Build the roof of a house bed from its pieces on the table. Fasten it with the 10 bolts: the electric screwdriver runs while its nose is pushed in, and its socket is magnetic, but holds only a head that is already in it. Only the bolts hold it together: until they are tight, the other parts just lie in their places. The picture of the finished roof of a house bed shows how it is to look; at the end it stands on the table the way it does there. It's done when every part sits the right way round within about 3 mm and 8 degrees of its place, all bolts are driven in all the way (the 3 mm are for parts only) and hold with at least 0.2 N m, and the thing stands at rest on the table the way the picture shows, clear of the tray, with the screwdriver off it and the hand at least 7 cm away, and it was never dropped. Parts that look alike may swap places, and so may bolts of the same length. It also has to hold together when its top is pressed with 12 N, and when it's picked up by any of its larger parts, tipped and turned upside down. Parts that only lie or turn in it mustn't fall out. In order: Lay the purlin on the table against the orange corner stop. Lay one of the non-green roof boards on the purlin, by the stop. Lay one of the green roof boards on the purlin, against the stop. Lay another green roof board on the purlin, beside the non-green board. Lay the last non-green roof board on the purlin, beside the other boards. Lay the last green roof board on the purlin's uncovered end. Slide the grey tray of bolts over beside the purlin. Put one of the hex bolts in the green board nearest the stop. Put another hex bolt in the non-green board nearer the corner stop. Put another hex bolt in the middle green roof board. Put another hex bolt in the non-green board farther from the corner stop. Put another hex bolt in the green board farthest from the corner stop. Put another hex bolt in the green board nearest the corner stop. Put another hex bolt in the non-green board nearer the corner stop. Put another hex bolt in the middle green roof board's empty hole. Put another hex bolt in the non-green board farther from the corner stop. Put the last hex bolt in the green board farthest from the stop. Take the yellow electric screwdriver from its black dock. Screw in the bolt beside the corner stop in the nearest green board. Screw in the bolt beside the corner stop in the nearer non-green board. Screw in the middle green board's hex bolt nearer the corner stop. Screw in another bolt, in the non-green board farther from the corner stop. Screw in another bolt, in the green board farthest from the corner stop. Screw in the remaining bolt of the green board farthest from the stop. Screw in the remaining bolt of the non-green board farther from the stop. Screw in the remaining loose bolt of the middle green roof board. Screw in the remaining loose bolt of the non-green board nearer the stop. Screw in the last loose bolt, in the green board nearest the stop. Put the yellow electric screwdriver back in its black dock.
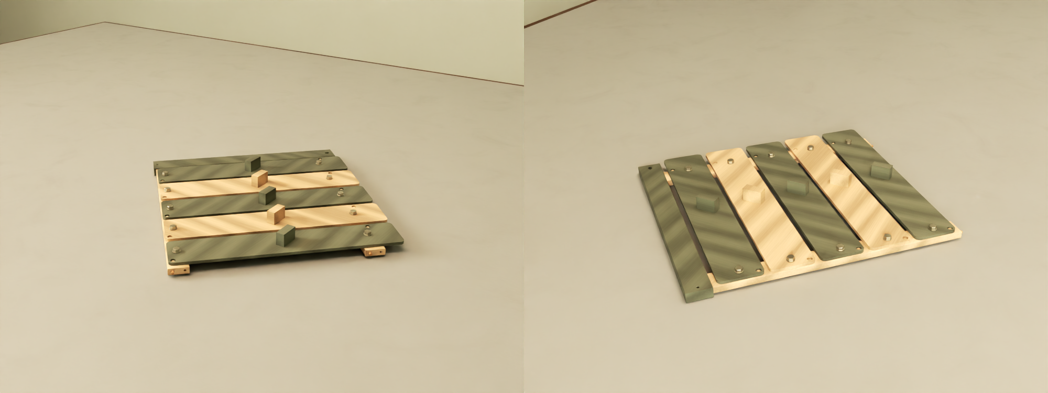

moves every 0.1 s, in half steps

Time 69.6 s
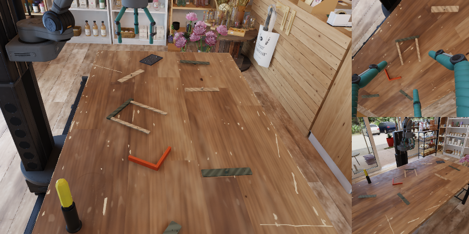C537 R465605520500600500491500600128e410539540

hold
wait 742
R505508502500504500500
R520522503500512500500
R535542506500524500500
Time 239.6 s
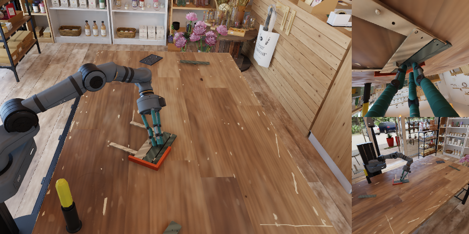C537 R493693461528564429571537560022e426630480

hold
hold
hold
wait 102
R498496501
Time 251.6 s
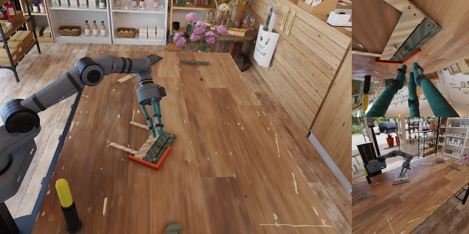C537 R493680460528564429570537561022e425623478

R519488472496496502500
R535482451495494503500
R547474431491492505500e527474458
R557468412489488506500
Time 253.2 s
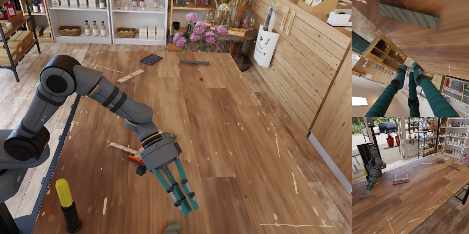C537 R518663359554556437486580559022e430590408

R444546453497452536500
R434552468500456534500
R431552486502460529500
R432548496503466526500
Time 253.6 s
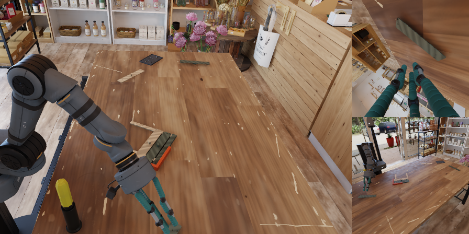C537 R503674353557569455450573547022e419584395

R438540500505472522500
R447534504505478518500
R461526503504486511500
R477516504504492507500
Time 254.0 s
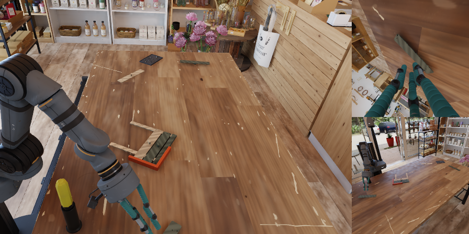C537 R493680354555576466436565540022e412582390

hold
hold
R500502500
hold
hold
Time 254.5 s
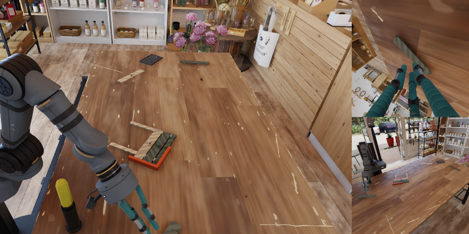C537 R492680354555577467435564540022e411582390

R500502500
R500514500
R497528499
R497540499
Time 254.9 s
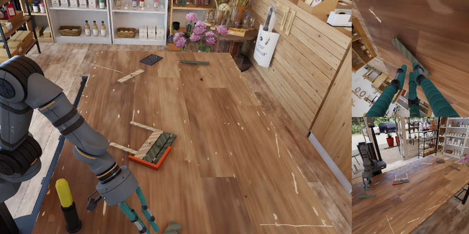C537 R492683354555577466435564540022e413583387

R499544498
R500540500
R498532501
R498516501
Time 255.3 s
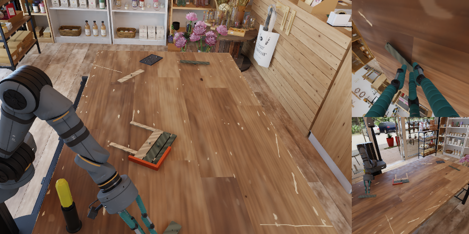C537 R492692354555577466435564540022e419586382

R500504500
hold
hold
R500500500
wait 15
R502502499
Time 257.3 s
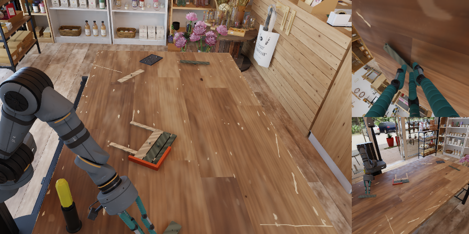C537 R492693354555577466435564540022e420586382

R505504497
R508506498500498500500
R506506499
R506504499
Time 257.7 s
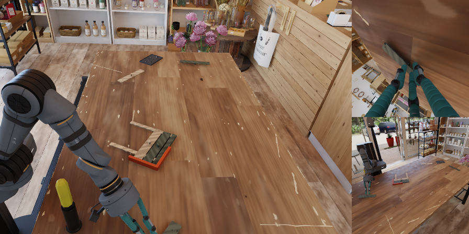C537 R493694353555577467434564540022e421587381

R504504498
R502504499
R502504499
R504502498
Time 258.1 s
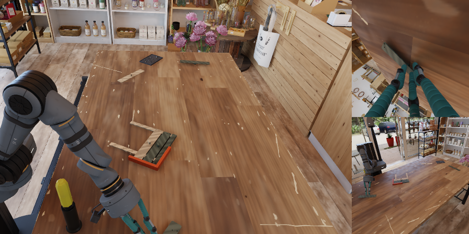C537 R493695353555577467434564540022e422588381

R500500500
R500500500
hold
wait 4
R502500499
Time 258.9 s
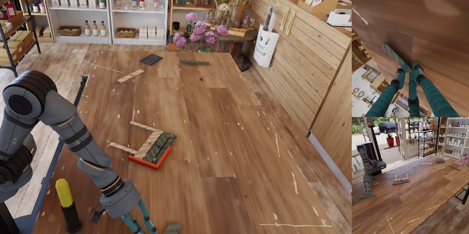C537 R494694353555577467434564540022e422588381

R509500495
R516500491
R513500491
R511502492
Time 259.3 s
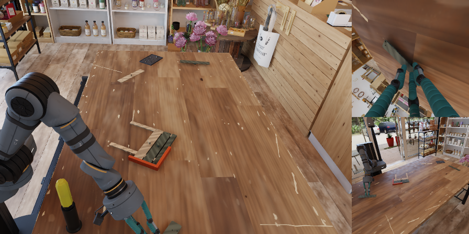C537 R496694351555577467434564540022e423589380

R508498493
R509498495
R506496499
R504494500
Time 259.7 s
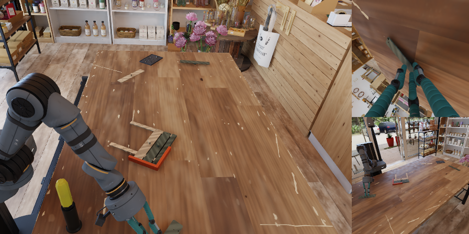C537 R498694350555577467434564540022e424589380

R504492498
R504492498
R507492496
R511492494
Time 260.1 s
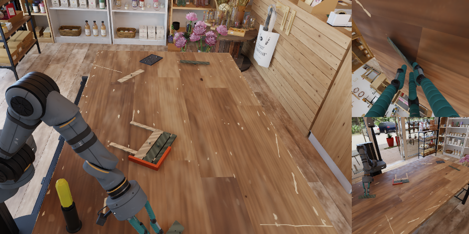C537 R499692350555577467434564540022e423588380

R512496493
R511500494
R511500494
R509502495500500500493
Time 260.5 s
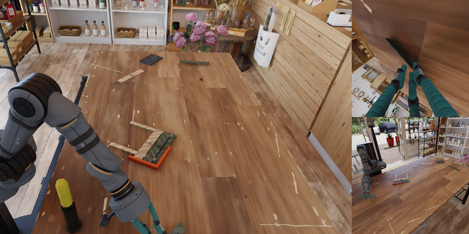C537 R501692348555577467434564540022e425589380

R504504498
R500504500500500500489
R496504502
R496506502
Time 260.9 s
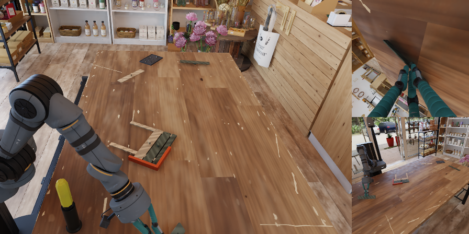C537 R501693348555577467434564540009e425589380

hold
hold
hold
R500502500500500500495
R500502500500500500495
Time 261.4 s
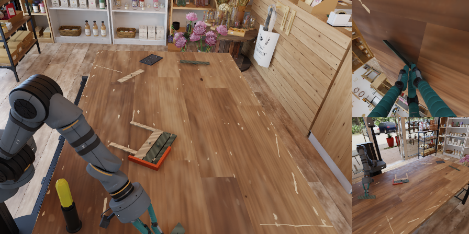C537 R501693349555576467435564540009e425590380

R500502500500500500495
hold
hold
R498504501499500503504
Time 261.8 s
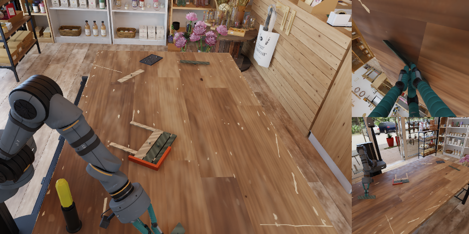C537 R501693348556576467435565540007e425590379

R496498502
R493492504
R489480506
R488470507
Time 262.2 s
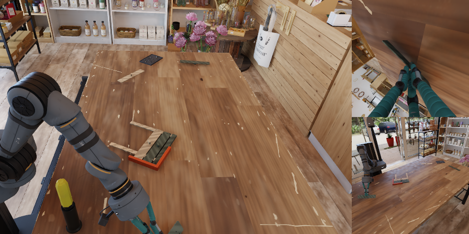C537 R500691349555577467434564540007e423588381

R487470505
R491478505
R495486503
R498494501500500500500
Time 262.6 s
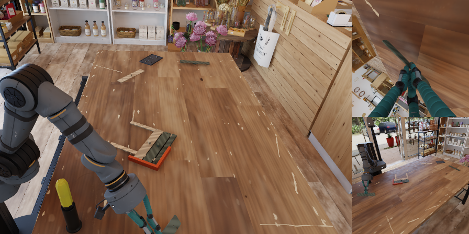C537 R498686350555577467434564540007e419585384

hold
hold
hold
R500500500
hold
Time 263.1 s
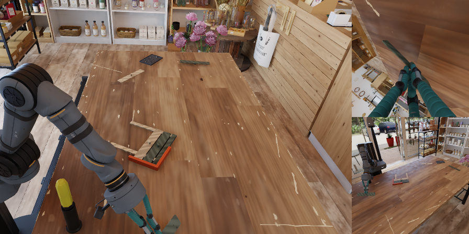C537 R498685350555577467434564540007e419585384

hold
hold
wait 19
R500498500
R502486499
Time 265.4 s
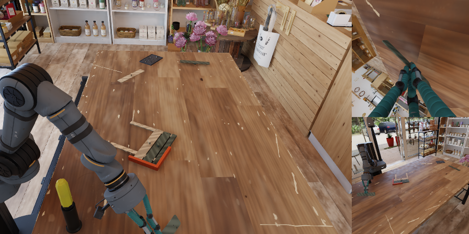C537 R498685350555577467434564540007e419585384

R501472497
R495472503498500505500
R491478509499500507500e487492526
R492482514499498507500
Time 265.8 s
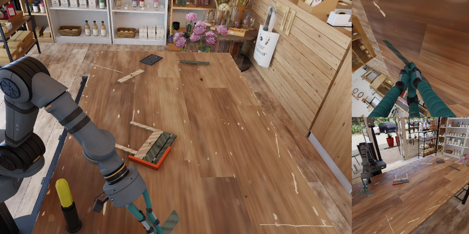C537 R497679351553578467433562540007e416583389

R489484513499498507500
R486486512500498509500
R487486514502496508500
R475490530501494518500
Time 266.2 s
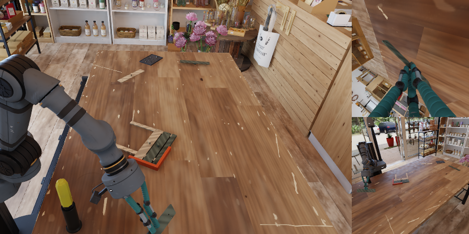C537 R494676354548582467428558538007e411582388

R454494553502490533500
R437500576503488544500
R430506584506486545500
R430508584507486546500
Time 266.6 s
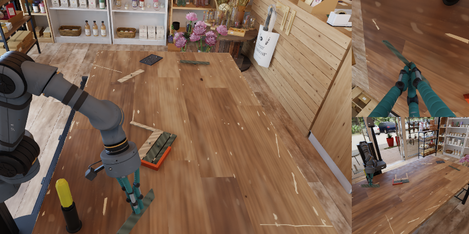C537 R480676371524593473411532531007e409581391

R431506581507486546500
R434504580509486545500
R436502579509486545500
R435500577511486544500
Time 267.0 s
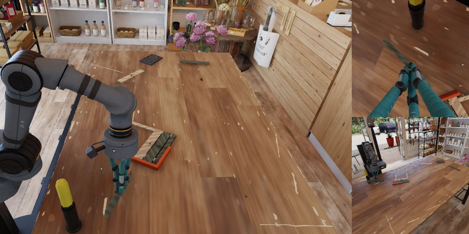C537 R465676389494598481402498522007e414582397

R435502577511486544500
R434502575512486543500
R433502573514486542500
R432500572517486543500
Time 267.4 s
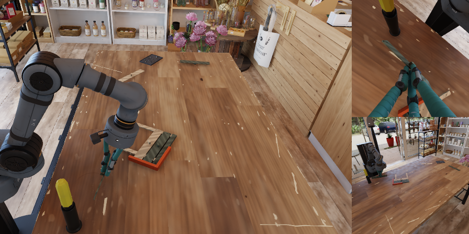C537 R450676406465593489407465509007e422586403

R432496572517486543500
R436502567515488540500
R442512561515490535500
R458520544512494526500
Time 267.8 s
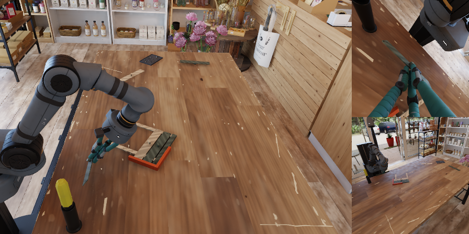C537 R437677420441580495420440495007e430590410

R473528526509496516500
R485532515507498508500
R491536509
R496538505501500502500
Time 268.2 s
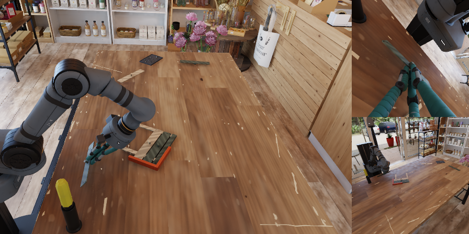C537 R434685423436577496424436492007e434594412

R498538501
R502536499
R502530499
R502520499
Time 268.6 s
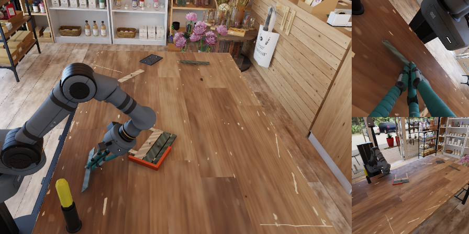C537 R434692423435576496424435492007e438598414

hold
hold
hold
hold
hold
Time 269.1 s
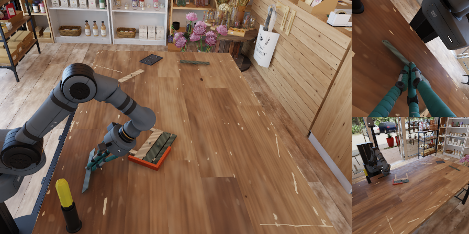C537 R434693423436576496424436492007e439598414

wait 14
R499504498
R497508499500500500514
R498506501500500500513
hold
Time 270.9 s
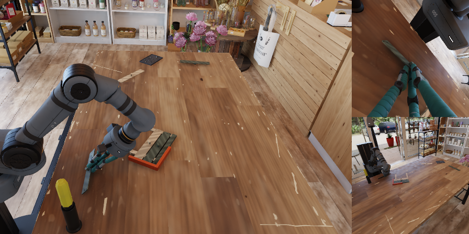C537 R433694423436576496424436492014e439598414

hold
hold
R503502501
R507504501
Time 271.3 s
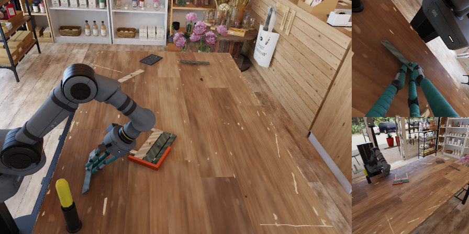C537 R434694424436576496424436492020e439598414

R510506501
R513506502
R513506502
R512506500
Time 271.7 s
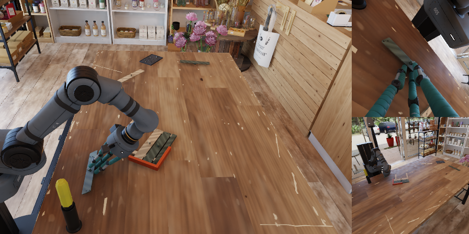C537 R436695424435576496424435492020e441600414

R512504500
R512502500
R513500502
R513500502
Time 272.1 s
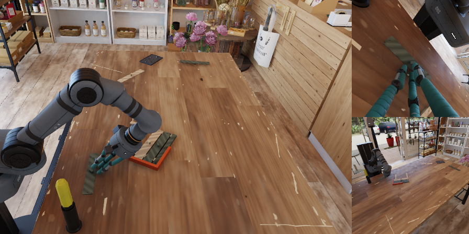C537 R439696424436576496424436492020e443602415

R507502501
hold
hold
hold
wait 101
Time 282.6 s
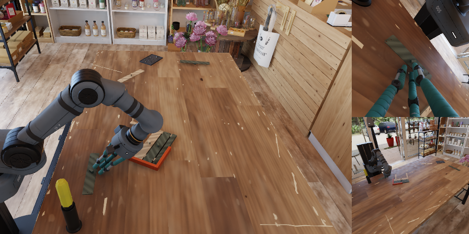C537 R440696424436576496424436492020e443602415

R502496499
R506482499
R510468501499502498500
R506454506496504497500
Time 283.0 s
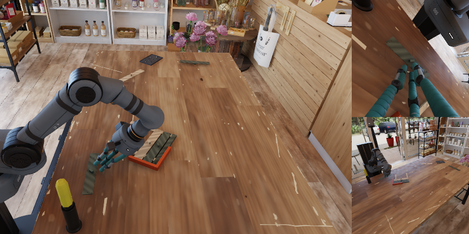C537 R441691424436577497423436493020e442601414

R500450512493510495504
R492466532482526487500
R488486548471542480500
R485496556466552475496
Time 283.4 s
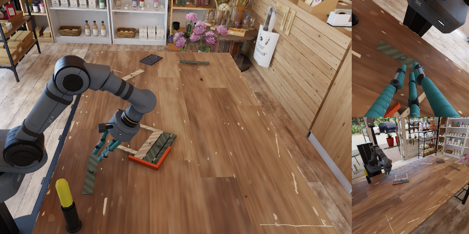C537 R440684432446584497418448522024e433594416

R483500557468556474500
R483498557470558475500
R483498557472558474500
R482498558477560474500
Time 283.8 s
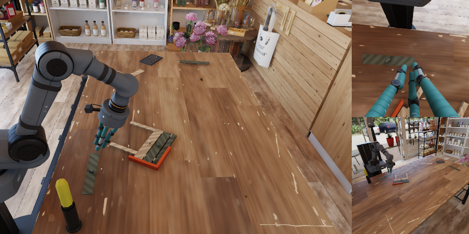C537 R436684445463593498430473566021e421586422

R483498560479562475500
R484498559481564474500
R484498559486564474500
R484498559488564474500
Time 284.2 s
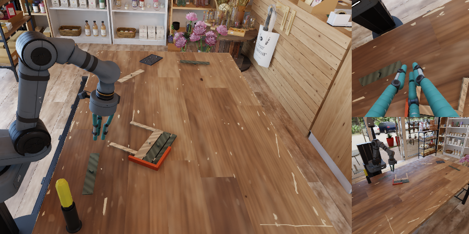C537 R432684458481598499466495594021e407582427

R485498561491564475500
R485498556495560478500
R487500546498552480500
R491500533499538485500
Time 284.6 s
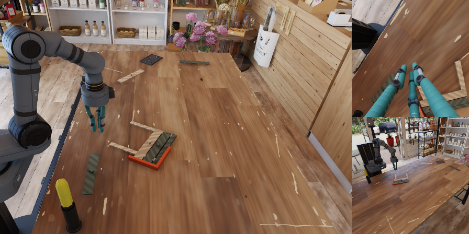C537 R429684470497600500508501600021e397580433

R494500522500524491500
R497500511502512495500
hold
R499500498500500500500
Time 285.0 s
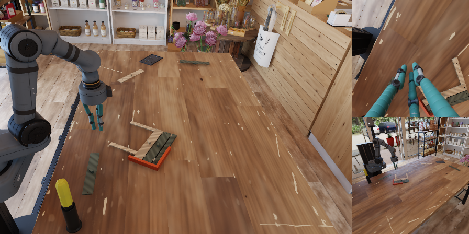C537 R428684472501600500516500599021e394580434

hold
R500500500
B500498500
B500490500
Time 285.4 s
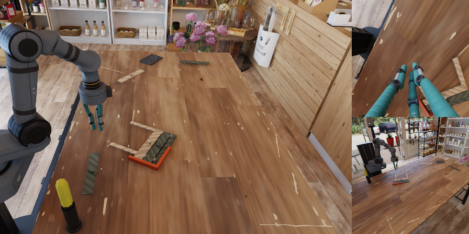C537 R428684471500600500515500599021e394580434

B500477499
B500463499
B500452499
B500444499
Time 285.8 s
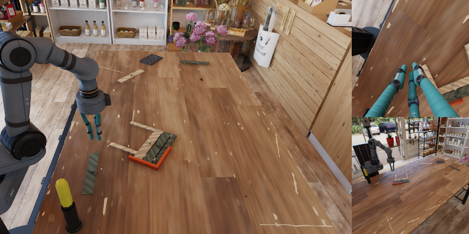C537 R430684453500600500516500599021e396580419

B500441498
B500442498
B500447499
B500455499
